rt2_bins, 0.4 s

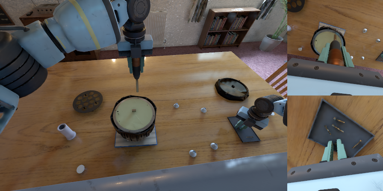R 388 -562 15, 0 0 -100, -75 -66 0, 12. L 540 -29 334, 1 0 -100, 0 -100 0, 31. Base. Camera 148 -9 626, 65 -8 -75, -12 -99 0

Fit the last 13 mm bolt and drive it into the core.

0 127 128 129 128 127 128 255 129 128 128 128 128 128 255 128 128 128
